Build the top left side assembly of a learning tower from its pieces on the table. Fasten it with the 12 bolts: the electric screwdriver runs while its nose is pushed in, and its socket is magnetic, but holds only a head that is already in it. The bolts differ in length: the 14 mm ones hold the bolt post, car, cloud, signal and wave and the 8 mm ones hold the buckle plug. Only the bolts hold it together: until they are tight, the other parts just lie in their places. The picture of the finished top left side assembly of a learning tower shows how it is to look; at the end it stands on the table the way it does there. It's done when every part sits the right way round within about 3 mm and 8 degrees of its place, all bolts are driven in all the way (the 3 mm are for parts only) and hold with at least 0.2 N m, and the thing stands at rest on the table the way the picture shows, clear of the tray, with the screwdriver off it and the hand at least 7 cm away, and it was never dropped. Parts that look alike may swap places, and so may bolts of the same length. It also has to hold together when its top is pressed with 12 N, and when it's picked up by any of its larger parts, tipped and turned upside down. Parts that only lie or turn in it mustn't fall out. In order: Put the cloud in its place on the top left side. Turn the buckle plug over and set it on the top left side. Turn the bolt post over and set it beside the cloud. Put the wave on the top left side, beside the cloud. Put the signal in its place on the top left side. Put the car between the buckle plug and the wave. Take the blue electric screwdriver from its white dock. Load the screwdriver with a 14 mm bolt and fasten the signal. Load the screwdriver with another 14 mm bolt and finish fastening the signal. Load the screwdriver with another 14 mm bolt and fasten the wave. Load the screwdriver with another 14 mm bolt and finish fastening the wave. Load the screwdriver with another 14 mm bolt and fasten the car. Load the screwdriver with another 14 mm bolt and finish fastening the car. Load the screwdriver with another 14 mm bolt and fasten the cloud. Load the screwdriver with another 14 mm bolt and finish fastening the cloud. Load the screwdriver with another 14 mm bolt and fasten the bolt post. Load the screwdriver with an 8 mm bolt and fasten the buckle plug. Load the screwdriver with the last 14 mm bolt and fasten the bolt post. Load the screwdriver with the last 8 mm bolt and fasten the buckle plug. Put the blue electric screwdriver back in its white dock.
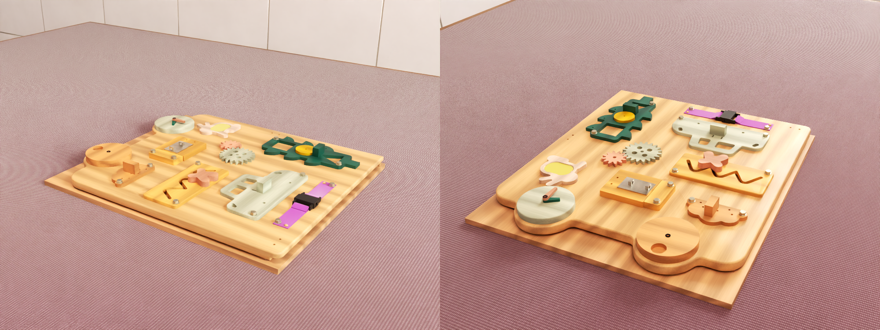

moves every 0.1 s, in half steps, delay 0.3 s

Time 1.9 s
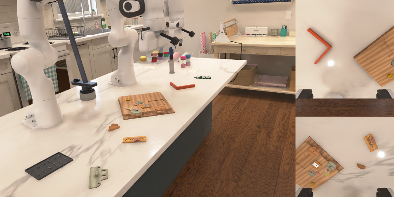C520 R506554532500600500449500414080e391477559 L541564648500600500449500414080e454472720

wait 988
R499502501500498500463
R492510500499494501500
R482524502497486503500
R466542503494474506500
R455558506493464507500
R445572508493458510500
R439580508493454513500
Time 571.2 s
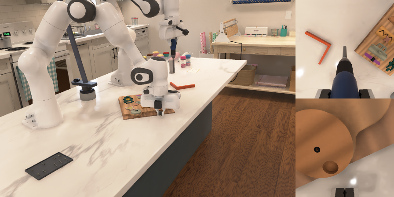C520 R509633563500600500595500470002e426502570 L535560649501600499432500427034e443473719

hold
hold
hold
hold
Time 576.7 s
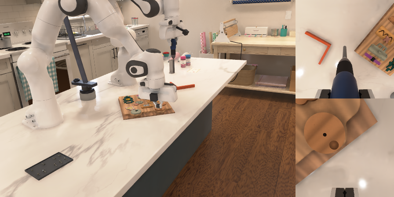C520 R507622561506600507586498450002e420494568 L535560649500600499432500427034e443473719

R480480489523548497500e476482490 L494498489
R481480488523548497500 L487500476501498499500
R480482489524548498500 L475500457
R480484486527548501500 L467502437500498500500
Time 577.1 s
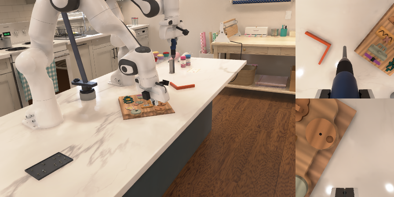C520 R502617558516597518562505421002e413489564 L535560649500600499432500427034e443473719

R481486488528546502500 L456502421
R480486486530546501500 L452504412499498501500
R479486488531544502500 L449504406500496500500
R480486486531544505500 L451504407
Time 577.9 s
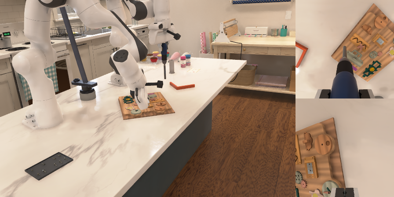C520 R494610553535585539497543410002e404483559 L518562618501600500435501424034e451472712

R479490488537538511500 L448504410497496500500
R479492488538536512500 L449504409
R480492486538536512500 L449504409500498500500
R480494486540534514500 L449504409500498500500
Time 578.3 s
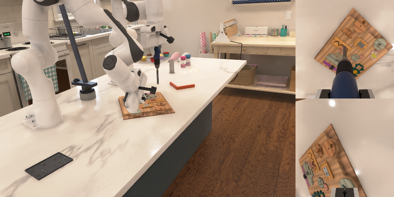C520 R489608550543576548467563429002e400481556 L507563599500600500437500422034e460474704

R479494488541532515500 L448504407499498501500
R480496486543532516500 L451504407499498501500
R480496486543530516500 L452506409497496500500
R479498488543528516500 L449504409
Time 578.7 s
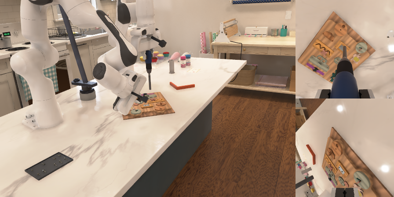C520 R485606548551565556445575462002e397480554 L496564580501600500439501421034e471478694

R479498485544526518500 L451504413497498500500
R479500488546526519500 L454504419500498500500
R479500488546524519500 L459502433500498500500
R479500488546522519500 L468502450
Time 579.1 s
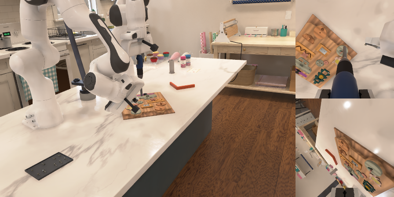C520 R481605545557553563431573501002e396480550 L485565560500600500441500419034e478487679

R479502485547518521500 L480498469
R479506485547518521500 L487498485
R479508485547516521500
R479510488547514521500 L499498499
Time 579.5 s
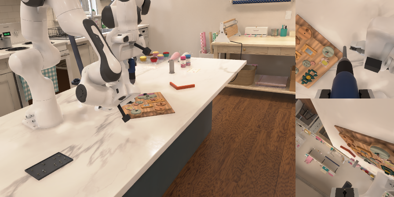C520 R476605542562540568425555536002e397482546 L477566547500600500442500418034e478497667

R481514488547514521500
R483518489544512521500
R489520495536508515500
R496518499524504510500
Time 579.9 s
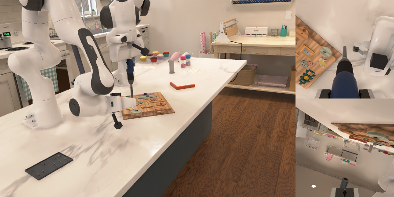C520 R471607539565525572424525560002e399485539 L476565546500600500442500419034e478498665

R500514503514502505500
R503508503
hold
R501500501
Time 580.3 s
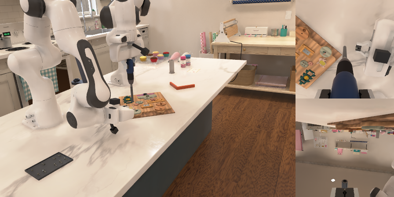C520 R470611538567515573426502567002e403491532 L476565546500600500442500419034e478498665

hold
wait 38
R503500503
R506500508501502501500
R513500515501506501500
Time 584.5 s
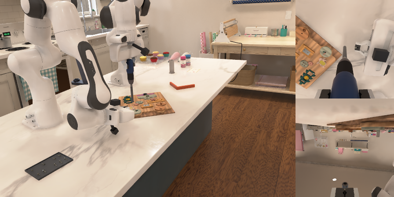C520 R470612539567515573426501568002e404492531 L476565546500600500442500419034e478498665

R522500524500508500500
R524500527499506499500
R520500522500506500500
R513498515
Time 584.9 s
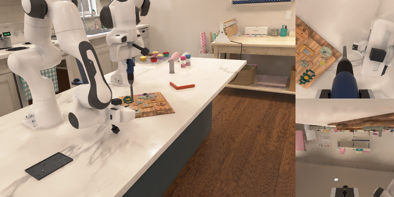C520 R472612541569515571428500570002e405492532 L476565546500600500442500419034e478498665

R507498510
R504496504
R501494501
hold
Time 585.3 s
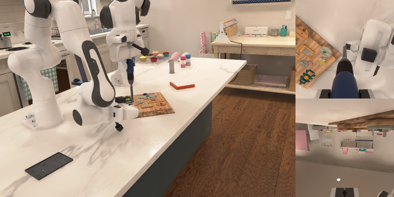C520 R476612545571515569431500572002e406491534 L476565546500600500442500419034e478498665

R500496500
hold
R500496500
R500496500500498500500
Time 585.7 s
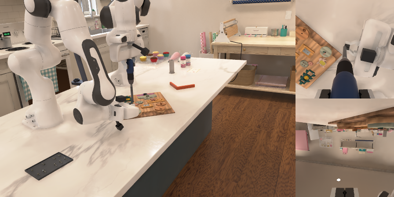C520 R476611546571515569431500572002e405491535 L476565546500600500442500419034e478498665

R500496500500490500500
R500498500500492500500
R500500500500512500500
R500498500500522500500
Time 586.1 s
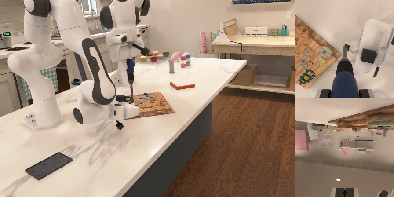C520 R476610546570515570429500571002e405490535 L476565546500600500442500419034e478498665

R500498500500508500500
R500498500500492500500
R500498500
R500498500499496499500
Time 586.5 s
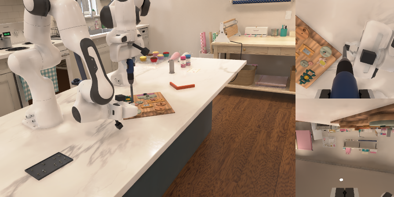C520 R476610546574515565434500575002e404490536 L476565546500600500442500419034e478498665

hold
R500498500
hold
hold
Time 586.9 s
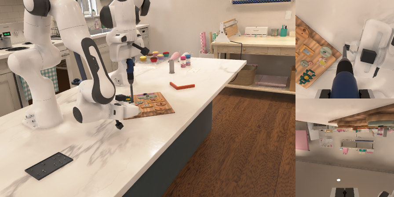C520 R476610546571515569431501572002e405490536 L476565546500600500442500419034e478498665

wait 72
R500500500500500500514
R500500500500500500511
hold
hold
hold
hold
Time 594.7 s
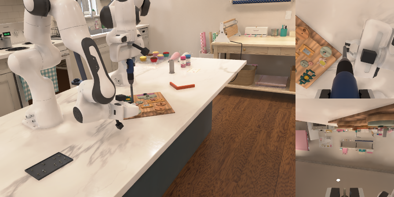C520 R476610546571515569430501572013e405490536 L476566546500600500442500419034e478498665

R497502497 L500496500
R493502493 L501496501
R484504485497500500497 L504496504
R473504474492498500500 L510496510
R464506460482496499507 L519498521
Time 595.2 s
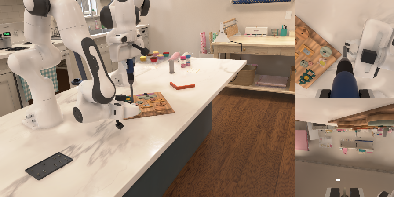C520 R476610546571515569430501572013e405490536 L476565546500600500442500419034e478498665

R455508448469494498500 L526500539e513472535
R450510443458490498500 L533504557500502500500
R448512439449486498500 L541506573500504500500
R448514436446484498500 L544510581500504500500
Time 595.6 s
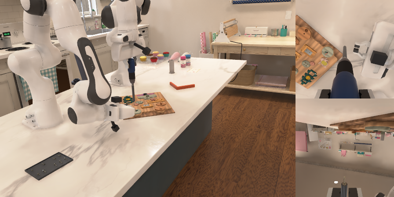C520 R471611540570520568430506571009e402489535 L478565548500600500442500419034e478496667

R447514434445482499500 L547514587501504501500
R445514436446478501500 L545514591501504501500
R447514437448476502500 L547512593501504499500
R447514434449474504500 L547512593501504499500
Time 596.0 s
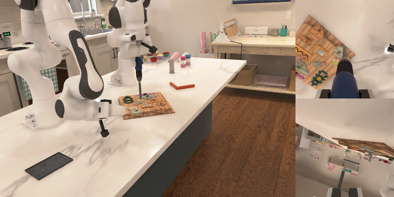C520 R460613527565541564424531558010e396484537 L487567563501600499440499420034e479487680

R445514433449472506500 L547512593503504500500
R445514433449468506500 L547512593503504500500
R445514433452466506500 L547512593501504499500
R445514433455466509500 L547512590501504499500
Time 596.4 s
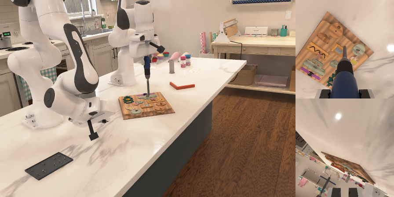C520 R448616513555564554417548528010e391481539 L496571582500600499437499422034e472479693

R445514433456464511500 L545512588501504499500
R445512433458462512500 L541516581501504501500
R445512433459460516500 L534524566
R444514434461460518500 L523530545501502499500
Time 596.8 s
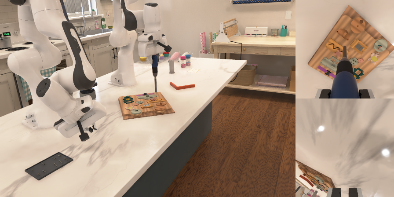C520 R436619499540583540412547490010e388480540 L507574602500600499434499425034e462474702

R444514434463458518500 L513530524
R445512436468458519500 L504526510
R448514439469460520500e524512490 L500518503
R455516448473466519500 L500508500
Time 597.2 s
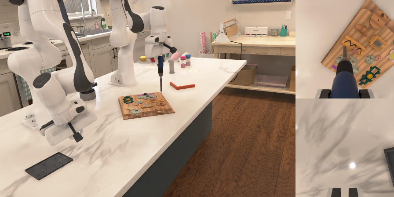C520 R424622484522595522417530452010e388481539 L514579616500600499433499426034e458473706

R468518461480476514500
R481518476489486509500
R491516489494494506500
R497510497497498503500
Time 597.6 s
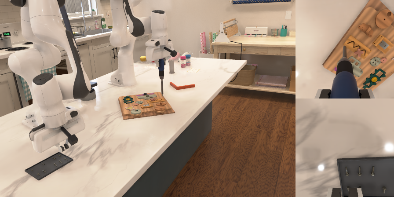C520 R413624472505600505433507426010e392483536 L515583617501600499432500426034e460473706

hold
hold
hold
hold
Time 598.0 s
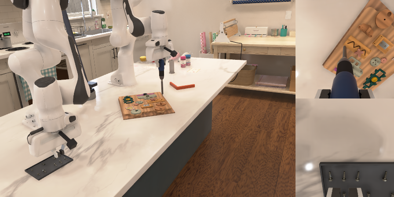C520 R410627468500600500438500421010e395485534 L515583617501600499432500426034e460473706

hold
hold
hold
hold
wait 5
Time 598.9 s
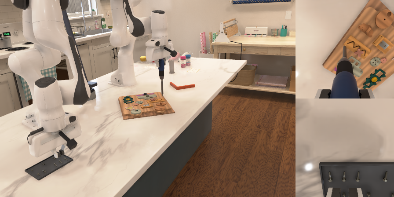C520 R410628469500600500438500421010e395486534 L515583617501600499432500426034e460473706

hold
hold
hold
hold
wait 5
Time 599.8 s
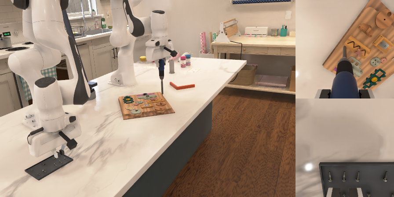C520 R410628469500600500438500421010e395486534 L515583617501600499432500426034e460473706

hold
hold
hold
hold
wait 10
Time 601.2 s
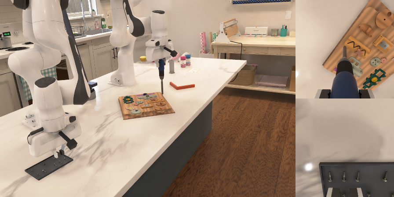C520 R410628469500600500438500421010e395486534 L515583617501600499432500426034e460473706

hold
hold
hold
hold
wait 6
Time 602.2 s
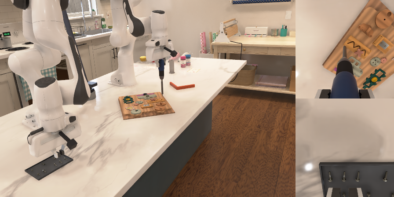C520 R410628469500600500438500421010e395486534 L515583617501600499432500426034e460473706

hold
hold
hold
hold
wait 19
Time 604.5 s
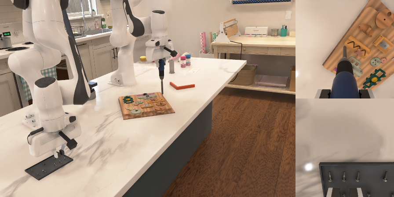C520 R410628469500600500438500421010e395486534 L515583617501600499432500426034e460473706

hold
hold
hold
hold
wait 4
